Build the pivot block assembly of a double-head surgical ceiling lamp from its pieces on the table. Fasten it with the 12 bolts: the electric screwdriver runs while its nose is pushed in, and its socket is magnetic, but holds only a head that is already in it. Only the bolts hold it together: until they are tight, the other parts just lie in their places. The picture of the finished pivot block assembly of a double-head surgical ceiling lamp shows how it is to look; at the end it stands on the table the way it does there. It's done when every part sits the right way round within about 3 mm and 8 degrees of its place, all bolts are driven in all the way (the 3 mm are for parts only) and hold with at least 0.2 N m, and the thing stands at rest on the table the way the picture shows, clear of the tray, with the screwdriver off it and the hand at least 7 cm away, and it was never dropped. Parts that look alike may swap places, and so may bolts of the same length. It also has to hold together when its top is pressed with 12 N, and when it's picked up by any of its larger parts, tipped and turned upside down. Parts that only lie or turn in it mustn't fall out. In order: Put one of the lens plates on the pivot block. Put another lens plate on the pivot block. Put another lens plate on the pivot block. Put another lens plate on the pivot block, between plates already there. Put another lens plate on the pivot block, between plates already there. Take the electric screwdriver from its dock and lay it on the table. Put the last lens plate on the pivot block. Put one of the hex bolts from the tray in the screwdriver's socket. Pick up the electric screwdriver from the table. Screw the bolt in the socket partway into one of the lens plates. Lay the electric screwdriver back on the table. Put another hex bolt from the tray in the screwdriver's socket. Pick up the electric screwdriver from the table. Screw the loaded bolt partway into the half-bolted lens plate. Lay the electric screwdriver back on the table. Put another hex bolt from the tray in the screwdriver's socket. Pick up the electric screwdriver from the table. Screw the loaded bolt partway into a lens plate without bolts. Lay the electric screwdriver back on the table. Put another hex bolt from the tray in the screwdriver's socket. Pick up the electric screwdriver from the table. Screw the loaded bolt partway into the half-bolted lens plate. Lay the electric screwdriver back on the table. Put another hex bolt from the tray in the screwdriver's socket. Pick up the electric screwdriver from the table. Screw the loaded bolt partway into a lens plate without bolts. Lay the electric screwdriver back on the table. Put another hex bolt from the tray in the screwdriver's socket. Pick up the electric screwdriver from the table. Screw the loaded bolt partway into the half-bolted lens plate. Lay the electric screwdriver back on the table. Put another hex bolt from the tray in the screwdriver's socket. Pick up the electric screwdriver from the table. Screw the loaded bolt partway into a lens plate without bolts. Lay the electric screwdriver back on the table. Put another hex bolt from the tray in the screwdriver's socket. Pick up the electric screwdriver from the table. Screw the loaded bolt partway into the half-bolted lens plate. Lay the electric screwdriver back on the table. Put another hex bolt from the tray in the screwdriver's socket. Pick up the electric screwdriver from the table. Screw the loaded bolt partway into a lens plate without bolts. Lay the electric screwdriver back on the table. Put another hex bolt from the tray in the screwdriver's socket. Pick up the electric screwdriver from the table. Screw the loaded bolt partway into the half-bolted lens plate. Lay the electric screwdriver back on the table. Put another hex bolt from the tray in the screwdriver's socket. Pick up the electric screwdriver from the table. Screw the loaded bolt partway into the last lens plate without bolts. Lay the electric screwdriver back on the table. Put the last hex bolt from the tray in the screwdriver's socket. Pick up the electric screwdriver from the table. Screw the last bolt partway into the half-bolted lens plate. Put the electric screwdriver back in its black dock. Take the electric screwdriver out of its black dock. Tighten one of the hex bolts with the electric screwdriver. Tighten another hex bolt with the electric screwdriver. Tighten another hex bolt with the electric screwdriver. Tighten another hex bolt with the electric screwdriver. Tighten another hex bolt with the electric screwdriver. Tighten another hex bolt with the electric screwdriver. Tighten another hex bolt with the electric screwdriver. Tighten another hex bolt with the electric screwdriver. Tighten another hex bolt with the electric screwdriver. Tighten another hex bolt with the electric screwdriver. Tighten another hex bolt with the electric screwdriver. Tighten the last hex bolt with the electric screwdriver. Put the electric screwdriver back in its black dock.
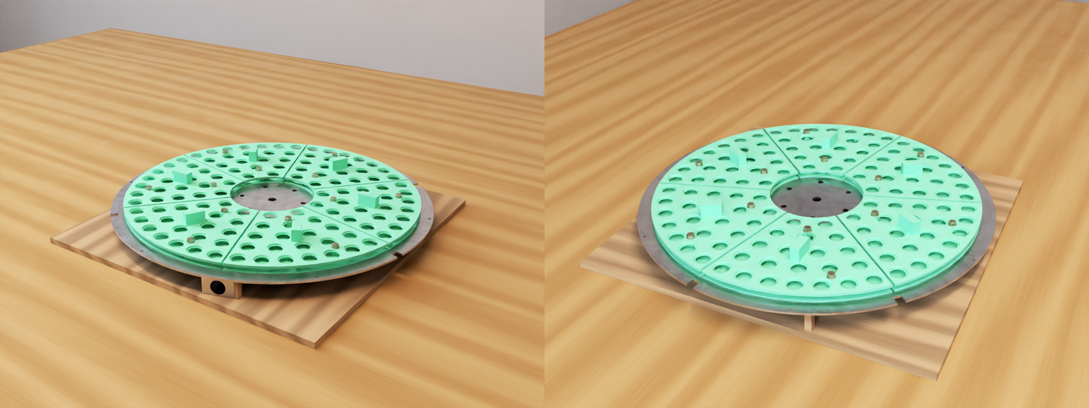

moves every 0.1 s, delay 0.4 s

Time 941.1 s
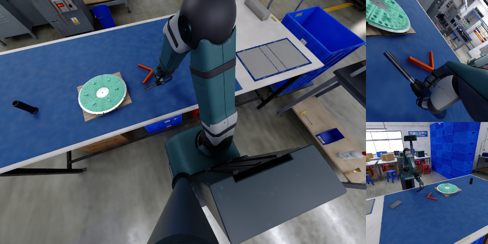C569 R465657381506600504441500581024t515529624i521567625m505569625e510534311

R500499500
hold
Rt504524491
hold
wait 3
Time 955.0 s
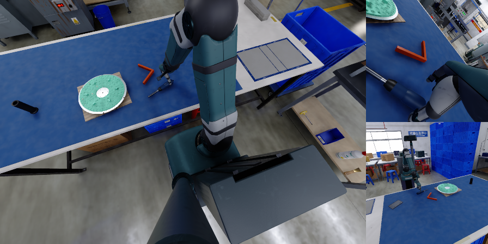C569 R475657390507600499451504587054t515499624i515593627m506543574e513535316

R552502530496514500500t500486499i500511497m500500499
R553502527496513500500t499477500i499519497m500500502
R553501524496513500500
R550502522496512500500m500500503
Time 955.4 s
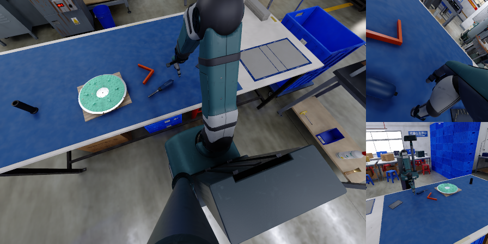C569 R493658405506599490470512595037t515513625i516585628m506543572e518539324

R545505519496511500500
R534510514497508500500
R522515508499505500500
R511518503
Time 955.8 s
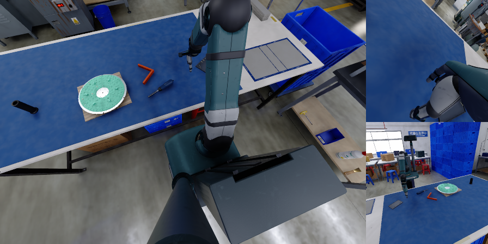C569 R514658415503598482490518598050t515503625i515593626m506543573e525543331

R505518501
R503514500
R504509500500501500500
R505504501
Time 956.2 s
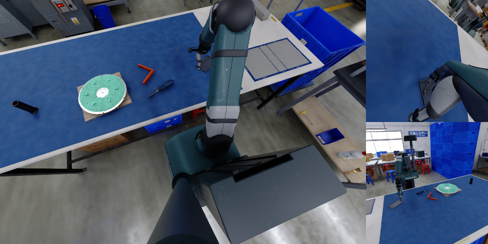C569 R528663421500597477502523597054t515499624i515594625m506543574e531549338

R507501502500502500500
R508500502
R508500500500502500500
R508500499
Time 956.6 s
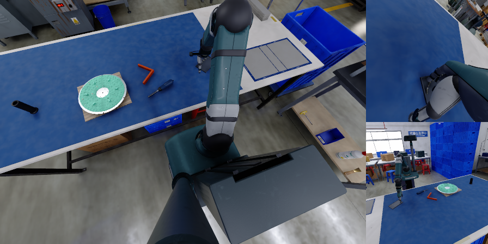C569 R530668421500597477502523597054t515499624i515594625m506543574e532551340

R508500498500501500500
R507500497500501500500
R506499496500501500500
R504497497500501500500
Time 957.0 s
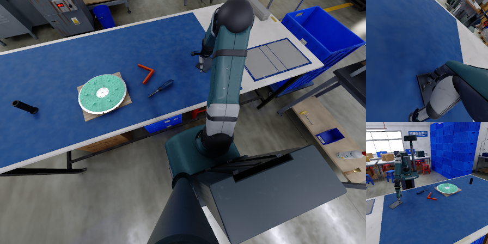C569 R533668422499597477505523597054t515499624i515594625m506543574e533551340

R503493499501501500500
R503488502504501500500
R504487505508500499500t501505499i500494497
R505496509513501499500t501510493i500488488
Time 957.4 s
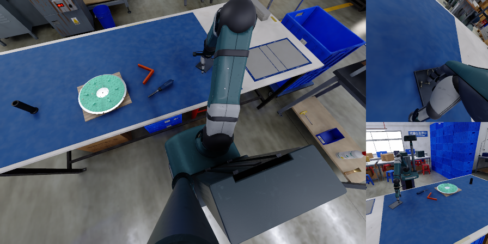C569 R535668421499597477506523597054t515499624i515594625m506543574e534550340

R506505512515501499500t500513485i500486484
R506509511511501499500t500511484i501489486
R505507508506501499500t500510488i501490492
R503504504t501512494i501490497
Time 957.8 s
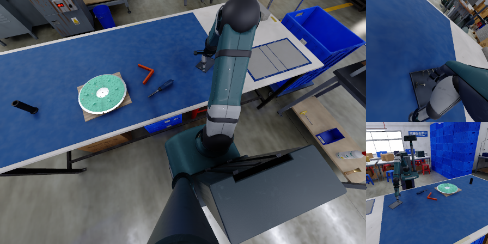C569 R537664422499599483507517598053t515500624i515593625m506543574e534548337

Rt501510498i501489499
R500500500500500500500t502511499i502488500
Ri500495500
Ri501495500
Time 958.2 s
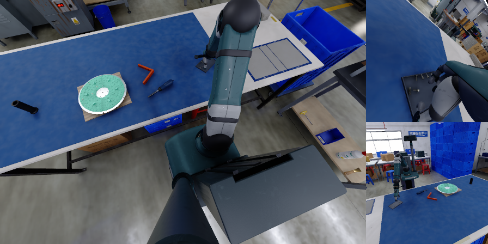C569 R539667427500600498509502600029t516515609i516576608m506543574e535549338

Rt500505500
Rt499497499i501495498m500500499
Rt500503497i502490495m500500497
Rt501510495i502486493
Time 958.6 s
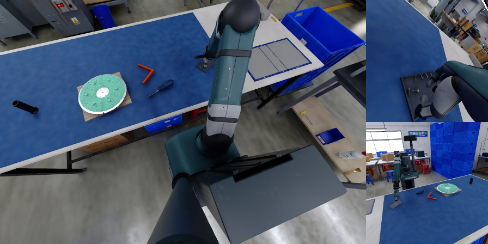C569 R539667427500600499509501600010t517528606i518563608m506543574e535549339

Rt501513495i502487494m500500497
Rt501510497i501494498m500500497
Rt500496504i498511506m500500502
Rm500500504
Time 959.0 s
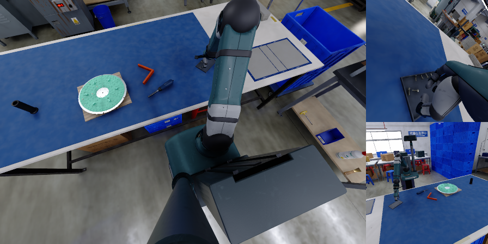C569 R539667427500600499509501600006t517530605i519558606m506543573e535549339

R500501500t500493503i498510504
R497506502
R495511503500499500500
R494514504
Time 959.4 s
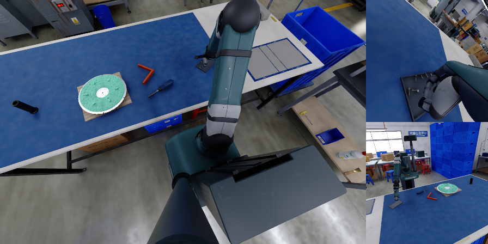C569 R539667427500600499509501600000t518539603i520551604m506543570e535549339

R494514504500499500500
R495513503500499500500
R497511502
R499508501
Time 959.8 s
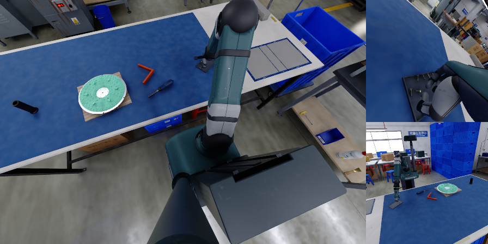C569 R538670428500600499508501600005t518532606i518561608m506543574e535551340

R500506500
hold
hold
hold
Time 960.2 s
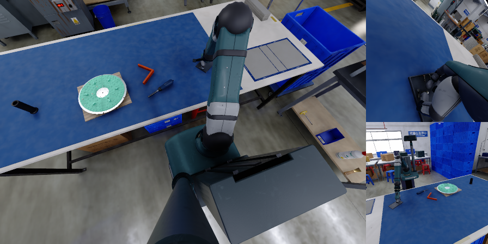C569 R537675429500600499507501600005t518532606i518561608m506543574e535555343

hold
Ri500501501
Rt499500500
hold
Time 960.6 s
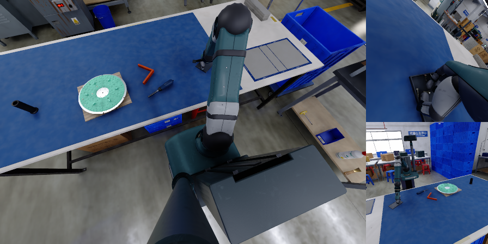C569 R536676429500600499507501600005t518532606i518561607m506543574e535555344

R500503500t499501500i499500501
Rt500502500i500499500
Rt501504498i500497499m500500497
Rt501504498i501497499
Rm500500497
Ri500498500m500500497
Rt500502500m500500497
R500502499m500500497
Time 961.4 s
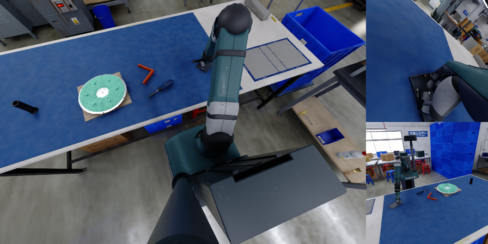C569 R536676429500600499507501600002t518535605i518560606m506543573e535556344

Ri500499500m500500497
Rt500502500i500498501m500500497
Rm500500497
Rm500500497
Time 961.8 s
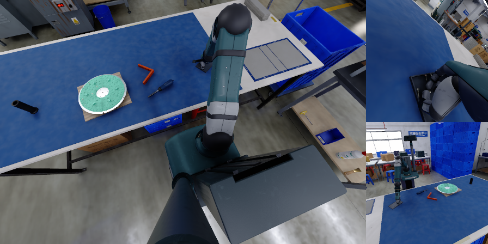C569 R536676429500600499507501600000t518537605i519557606m506543569e535556344

Rt500502499i500498500m500501498
Rm500501498
Rt500502500m500501499
Rm500501499
hold
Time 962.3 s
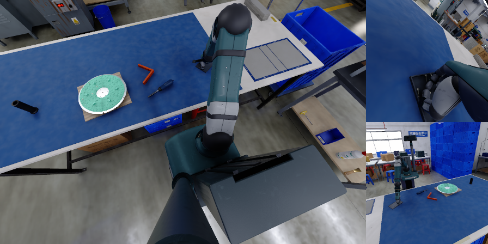C569 R536676429500600499507501600000t518539605i519555606m506543565e535556344

Ri500498501
hold
R500500499t500502499i500498500
R500497499
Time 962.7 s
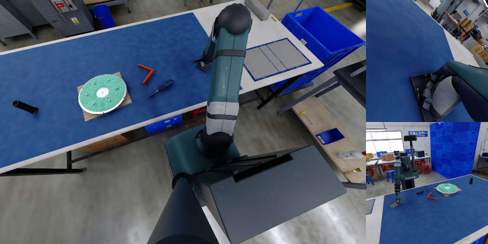C569 R536676429500600499507501600000t518540605i519554605m506545563e535556344

R500495500t500503499i500498499
R500493500
R500495500
hold
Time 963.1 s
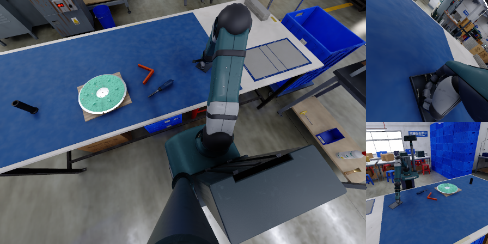C569 R536676429500600499507501600000t518540605i519554606m506545563e535555344

Ri500497499
hold
hold
Rt500503499
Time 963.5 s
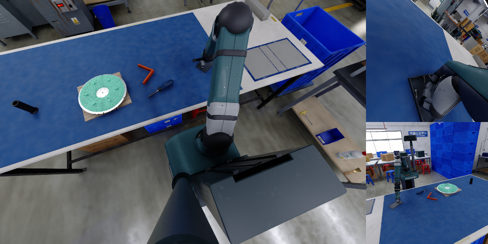C569 R536674429500600499507501600000t518541605i519554607m506545563e534554343

hold
Ri501497498
hold
hold
hold
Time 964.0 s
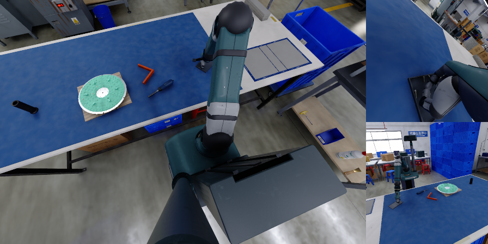C569 R536674429500600499507501600000t518541605i519554607m506545563e534554343

R500496500
R500486500
R496476499500499500500
R485467496501497500500
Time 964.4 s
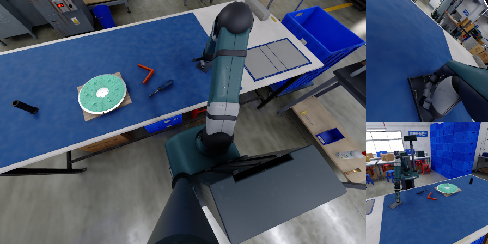C569 R536674429500600499507501600000t518541606i519554607m506545563e534554343

R472468493501495500500
R458481491501493501500
R448495489501492501500
R443500488501491502500
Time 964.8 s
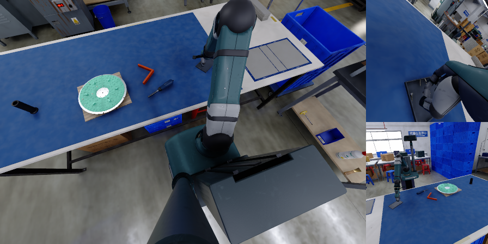C569 R535667429500600499506501600000t518541606i519554607m506545563e534551340

R442499485501491502500
R443499482502491502500
R444500479502490502500
R444499478501490502500
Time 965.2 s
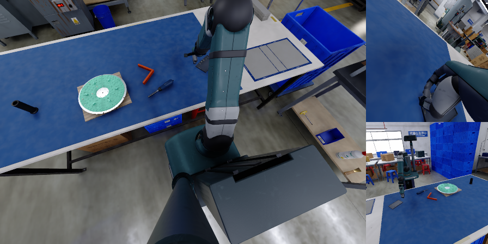C569 R517660425499600501495499600000t518541606i519554607m506545563e528545334

R445498476501491502500
R447499473501491502500
R448499470501490502500
R449498467501490502500
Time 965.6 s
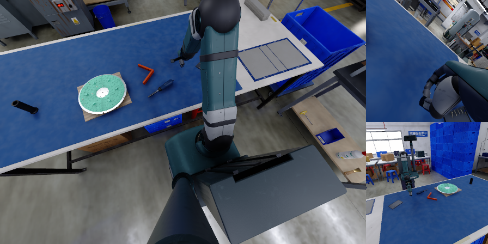C569 R494660418496600503482496598000t518541606i519554607m506545563e519543331

R450498465501490503500
R452499464501490503500
R454500463501490503500
R455499460500490503500
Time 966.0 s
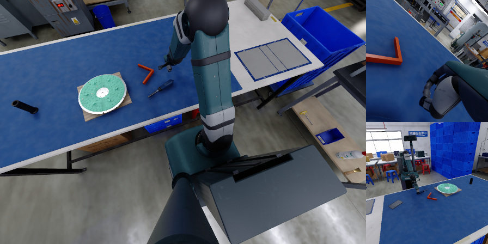C569 R473659407493600504468494595000t518541606i519554607m506545563e512542326

R457499458500490503500t501503499
R460499457500490503500
R464503459500491503500
R469510465500492502500
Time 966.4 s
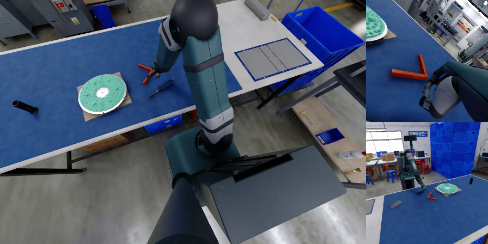C569 R454659392489599505455491589000t518541606i519554607m506545563e505540321

R476519474500494502500
R485526484500496501500
R493527491
R497522496
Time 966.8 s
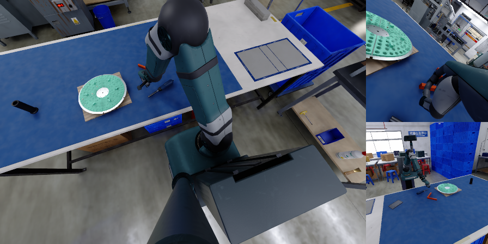C569 R438659376485599504444489582000t518541606i519554607m506545563e500539315

R499514498
R499507499
hold
R500500500
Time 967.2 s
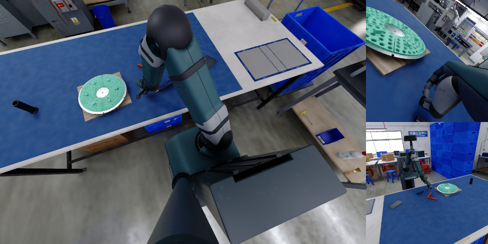C569 R433670370484599503440488579000t518541606i520554607m506545563e492544317

R501499500500500500500
hold
R500500500
hold
hold
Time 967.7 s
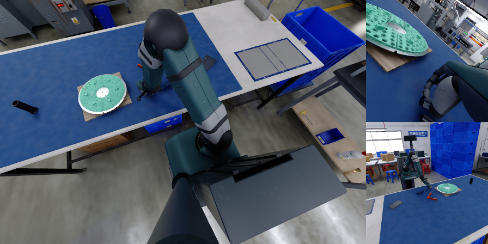C569 R433672370484599503440488579000t518541606i520554607m506545563e490546319

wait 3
R501500499499500499500t501505497i501495497
R502501497497501498500t501506497i501494497
R503501495494501496500
R503502493493501494500
R504502492493500494500
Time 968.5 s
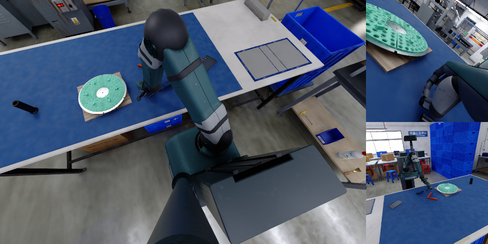C569 R433672370484599503440488579000t518541606i520554607m506545563e490546319

R504502492493501494500
R504501492492501494500
R504502492492501493500
R505502493492501493500
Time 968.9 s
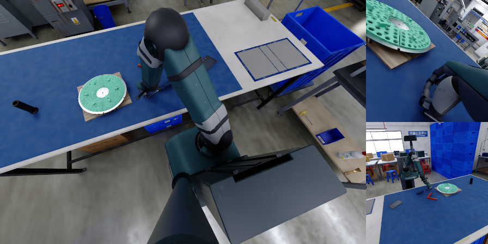C569 R435673367490599495440499580000t518541606i520553607m506545563e491545318

R505502493493501493500
R505502494494501494500
R504503496495501496500
R504503499497501497500
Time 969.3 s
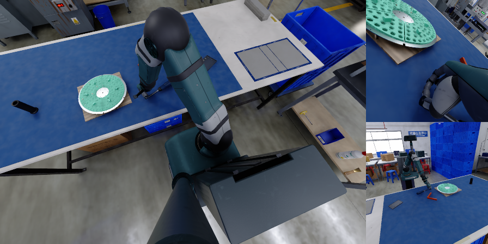C569 R437674363499599484442513580000t518541606i520553607m506545563e491545317

R504501501
R503500501
R502501501
hold
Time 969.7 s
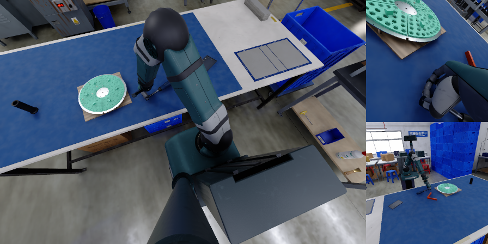C569 R439675361506597475445524580000t518541606i520553607m506545563e491545317

R501501501
R501500501502500502500
R502500500506499505500
R501500500510499509500
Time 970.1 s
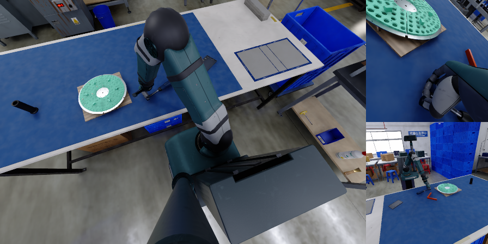C569 R440675361507597475445525580000t518541606i520553607m506545563e491545318

R501500500512498511500
R501500499513498511500t501506496
R502500499513498511500
R502500499513498511500
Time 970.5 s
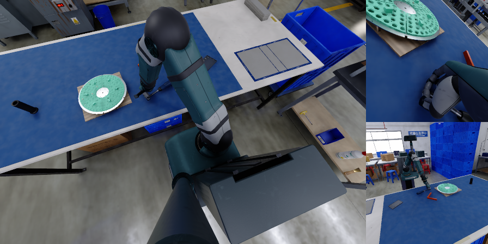C569 R440676362502598480443517580000t518541606i520553607m506545563e491545318

R502501499513498510500
R501501499511498509500
R500500499507499506500
R500500500504500503500
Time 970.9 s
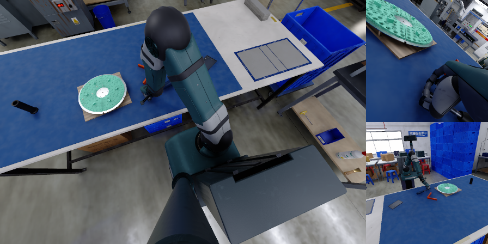C569 R440675362487599499440493580000t519541606i520553607m506545563e492544317

R500500500500500501500
R501500500498501499500
R500500501497500498500
R500500501498500498500
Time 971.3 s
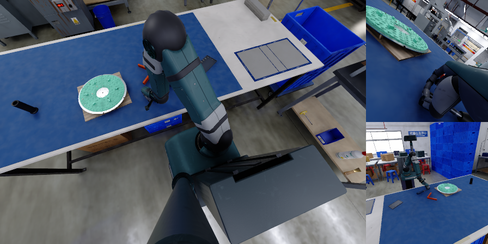C569 R440675363476596512440476576000t519541606i520553607m506545563e489547319

R499500500
R498499498
R497499498
R497500498
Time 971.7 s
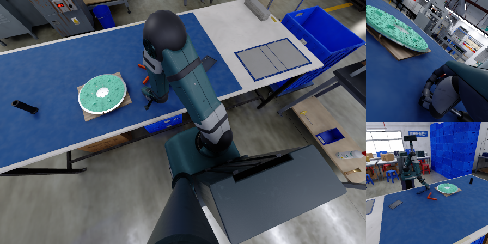C569 R440676363478597510440478577000t519541606i520553607m506545563e490547319

R497500498500500500500
R498500498
R499499499500500500500
hold
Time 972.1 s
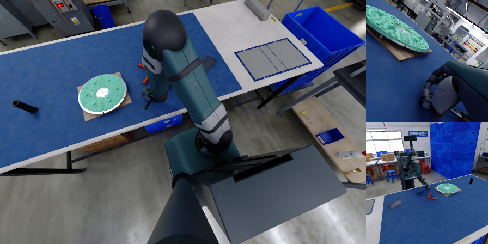C569 R439675362478597509440479577000t519541606i520553607m506545563e490546319

hold
hold
hold
hold
hold
